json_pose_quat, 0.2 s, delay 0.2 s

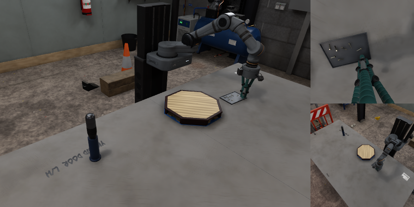R 604 141 21, 0 0 -100, -41 91 0, 6. Base. Camera 1182 -1118 715, -63 58 -52, 66 75 4
{"arm": {"position": [0.604, 0.141, 0.021], "rotation": [0.002, 0.208, -0.978, 0.000], "gripper": 0.006}, "base": [0.000, 0.000, 0.000]}

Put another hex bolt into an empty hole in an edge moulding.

{"arm": {"position": [0.604, 0.141, 0.026], "rotation": [0.002, 0.209, -0.978, 0.001]}}
